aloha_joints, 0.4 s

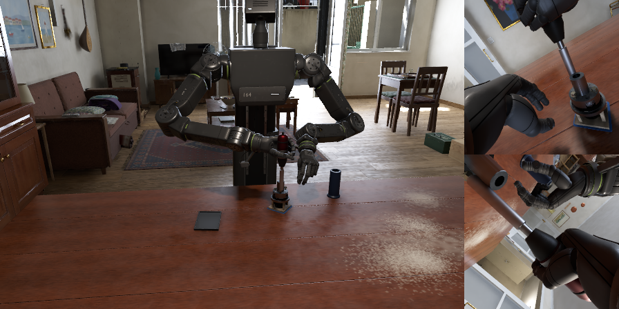R joints 47 37 -73 102 -79 3 42, 546 34 210, 90 44 -5, -44 89 -8, 0, tips 13 34 101, 17 39 104, 4 34 101, -11 38 102, -23 42 92. L joints 12 37 -49 122 -9 -59 72, 463 89 88, 30 -27 -91, -95 -4 -31, 20, tips 13 -23 104, 20 -56 106, 5 -55 105, -8 -34 55, -18 -33 50. Torso joints 745. Base. Camera 1563 -216 582, -94 6 -33, 6 100 -1
[0.211, 0.654, -0.854, 2.127, -0.165, -1.028, 1.253, 0.25, 0.013, -0.023, 0.104, 0.020, -0.056, 0.106, 0.005, -0.055, 0.105, -0.008, -0.034, 0.055, -0.018, -0.033, 0.050, 0.817, 0.638, -1.266, 1.784, -1.380, 0.045, 0.727, 0.00, 0.013, 0.034, 0.101, 0.017, 0.039, 0.104, 0.004, 0.034, 0.101, -0.011, 0.038, 0.102, -0.023, 0.042, 0.092, 0.745, 0.000, 0.000, 0.000]

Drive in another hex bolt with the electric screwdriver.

[0.213, 0.653, -0.854, 2.125, -0.163, -1.027, 1.252, 0.25, 0.013, -0.023, 0.104, 0.020, -0.056, 0.106, 0.005, -0.056, 0.105, -0.008, -0.034, 0.055, -0.018, -0.033, 0.050, 0.794, 0.628, -1.244, 1.772, -1.381, 0.059, 0.710, 0.00, 0.018, 0.056, 0.091, 0.014, 0.013, 0.087, 0.004, 0.031, 0.099, -0.011, 0.038, 0.102, -0.023, 0.041, 0.092, 0.745, 0.000, 0.000, 0.000]
